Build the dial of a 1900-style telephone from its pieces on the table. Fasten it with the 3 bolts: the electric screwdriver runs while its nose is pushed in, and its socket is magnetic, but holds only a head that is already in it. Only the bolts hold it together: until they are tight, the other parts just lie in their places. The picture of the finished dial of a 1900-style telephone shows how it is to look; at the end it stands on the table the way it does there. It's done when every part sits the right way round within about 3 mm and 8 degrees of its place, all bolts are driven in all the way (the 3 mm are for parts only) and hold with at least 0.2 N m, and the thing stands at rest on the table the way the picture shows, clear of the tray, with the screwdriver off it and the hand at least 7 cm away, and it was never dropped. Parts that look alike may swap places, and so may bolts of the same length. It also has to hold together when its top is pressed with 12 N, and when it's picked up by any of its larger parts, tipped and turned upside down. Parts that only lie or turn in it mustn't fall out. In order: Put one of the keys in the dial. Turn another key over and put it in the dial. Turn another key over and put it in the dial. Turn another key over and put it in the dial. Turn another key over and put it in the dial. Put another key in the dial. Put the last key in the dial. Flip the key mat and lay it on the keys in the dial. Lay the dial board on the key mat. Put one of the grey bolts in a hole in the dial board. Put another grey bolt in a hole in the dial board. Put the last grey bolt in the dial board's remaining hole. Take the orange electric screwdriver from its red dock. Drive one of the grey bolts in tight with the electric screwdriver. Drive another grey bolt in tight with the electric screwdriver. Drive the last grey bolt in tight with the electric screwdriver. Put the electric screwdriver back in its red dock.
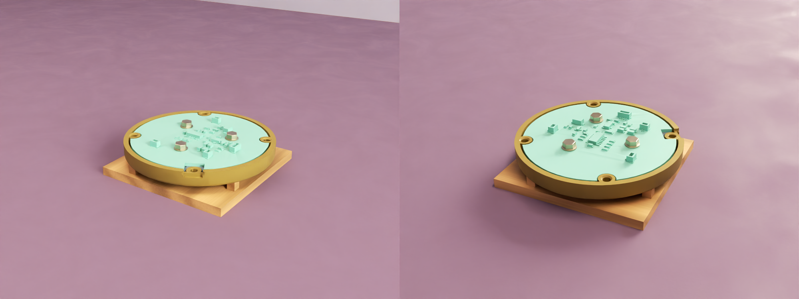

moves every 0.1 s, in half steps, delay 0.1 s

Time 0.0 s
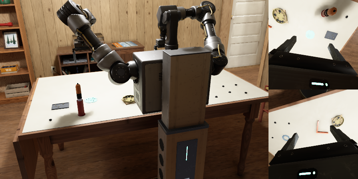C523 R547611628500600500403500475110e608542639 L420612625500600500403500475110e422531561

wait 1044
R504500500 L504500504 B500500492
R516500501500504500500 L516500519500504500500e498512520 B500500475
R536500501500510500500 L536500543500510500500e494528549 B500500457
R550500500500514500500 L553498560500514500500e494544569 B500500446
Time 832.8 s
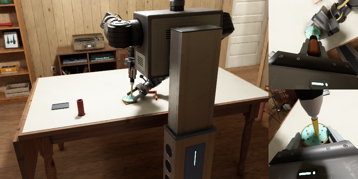C523 R488681639416538461458500591091e584608631 L493649646493599492579501438029e465550609

L493506493505500494500
L493506493507500493500
L493506493507500493500
L493506493506500496500
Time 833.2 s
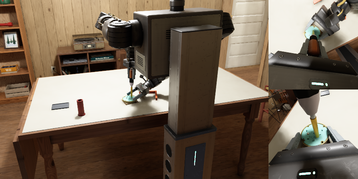C523 R488681639416538461458500591091e584608631 L492648644497600497579500438029e458549607

L496506494504500496500
hold
hold
hold
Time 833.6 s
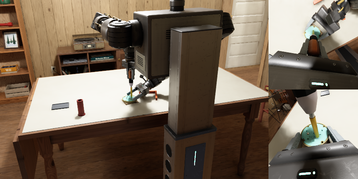C523 R488681639416538461458500591091e584608631 L491649643500600500579500438029e453549605

L500508500
hold
hold
hold
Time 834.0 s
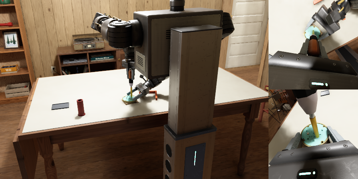C523 R488681639416538461458500591091e584608631 L491649643500600500579500438029e454549605

L500508500
hold
L500508500
hold
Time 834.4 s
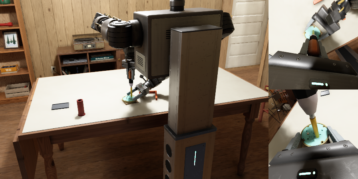C523 R488681639416538461458500591091e584608631 L491649643500600500579500438029e454549605

hold
hold
hold
hold
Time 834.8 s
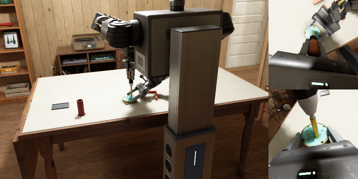C523 R488681639416538461458500591091e584608631 L491649643500600500579500438029e454550605

hold
hold
hold
hold
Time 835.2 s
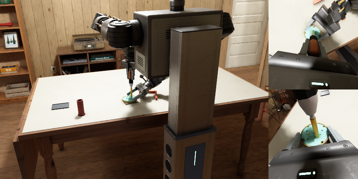C523 R488681639416538461458500591091e584608631 L491649643500600500579500438029e454550605

hold
L500508500500502500500
hold
hold
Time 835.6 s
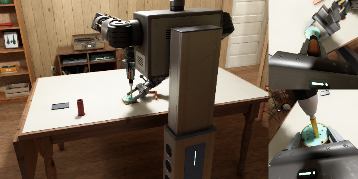C523 R488681639416538461458500591091e584608631 L491649643500600500579500438029e454550605

hold
hold
hold
hold
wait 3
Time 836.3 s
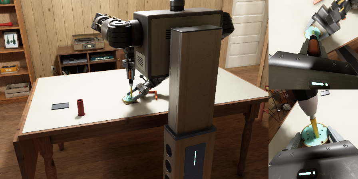C523 R488681639416538461458500591091e584608631 L491649643500600500579500438029e454550605

hold
hold
hold
hold
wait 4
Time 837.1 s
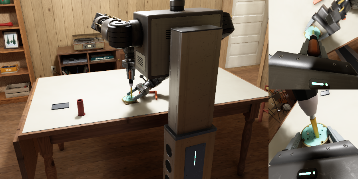C523 R488681639416538461458500591091e584608631 L491649643500600500579500438029e454550605

hold
hold
hold
hold
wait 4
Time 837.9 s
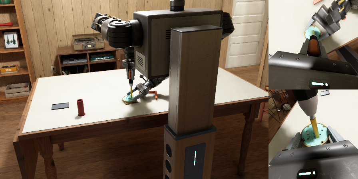C523 R488681639416538461458500591091e584608631 L491649643500600500579500438029e454550605

hold
hold
hold
hold
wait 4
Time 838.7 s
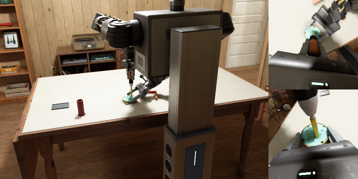C523 R488681639416538461458500591091e584608631 L491649643500600500579500438029e454550605

hold
hold
hold
hold
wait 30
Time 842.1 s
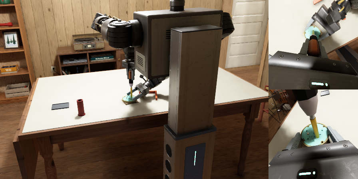C523 R488681639416538461458500591091e584608631 L491649643500600500579500438029e454550605

hold
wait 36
L500504500
L500492500
L500476498
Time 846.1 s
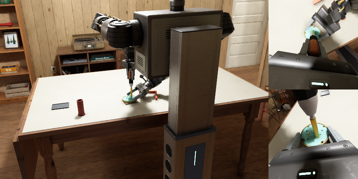C523 R488681639416538461458500591091e584608631 L491649643500600500579500438029e454550605

L496454496
L487430493
L462432479
L437444461
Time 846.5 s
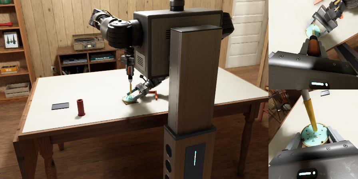C523 R488681639416538461458500591090e584608631 L489639642500600500578500438029e451544604

L413464447
R498502500 L405476444
R500490502 L405484442e413478439
R506474503 L407484442
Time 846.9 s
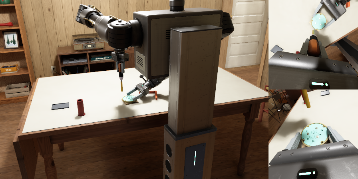C523 R488681639416538461458500591091e584608631 L473633632500600500578500438029e435537596

R523454512 L409484441
R544442520500502498500 L409484441
R571448530499504482500 L409486439
R587462535499508464500 L409484439e433484421
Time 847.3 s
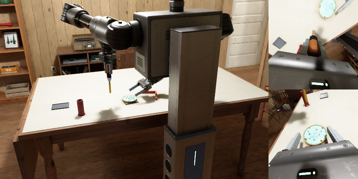C523 R496671643418542462459502591091e597598641 L452630619500600500578500438029e415534578

R595478536497514446500 L407484442
R595494530499520436500 L407484442
R593502528500524430500 L407486440
R593502530504528429500 L407484442
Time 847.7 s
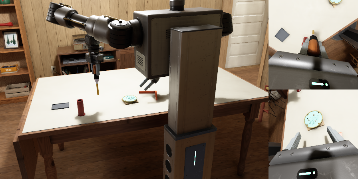C523 R513669649433568470472515595091e606584648 L436627609500600500578500438029e406532565

R593500530506532429500 L413486445e463494417
R597498530510534431500 L424486452
R589496529513532437500 L440488459
R583496529513530445500 L449490466
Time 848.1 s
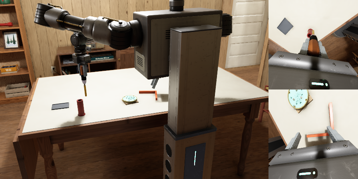C523 R531668654466593485502516599091e605569652 L419625598500600500578500438029e398531549

R568496522512526453500 L462494475
R556496519513522461500 L470494482
R539496515512518471500 L485496491
R529498512508512479500
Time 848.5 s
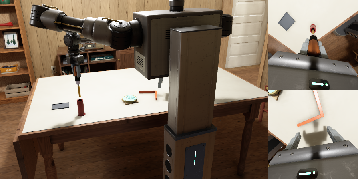C523 R544667659493600497522504598091e599562653 L412624594500600500578500438029e395532540

R519500506505506488500
hold
hold
hold
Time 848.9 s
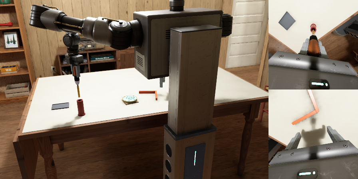C523 R547667660500600500526500597091e596561653 L411624594500600500578500438029e395532540

hold
hold
L500496500
hold
hold
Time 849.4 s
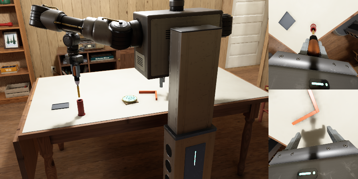C523 R547667660500600500526500597091e595561653 L411624594500600500578500438029e395532540

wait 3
L500506500
L500518500
L500536500
L502550498
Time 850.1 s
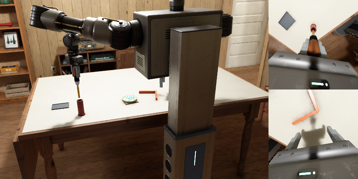C523 R547667660500600500526500597091e595561653 L411626594500600500578500438029e395534541

L502560498
L502564498e497544510
L502564500
L502564500
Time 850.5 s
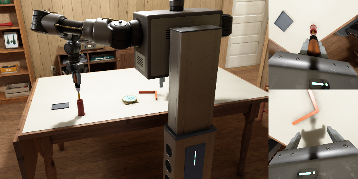C523 R547667660500600500526500597091e595561653 L411637594500600500578500438029e394539543

L502556500
L500548500
L500536500
L500526498
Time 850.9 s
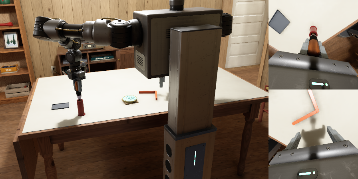C523 R547667660500600500526500597091e595561653 L411649594500600500578500438029e395547545

L502514498
hold
L500500500
hold
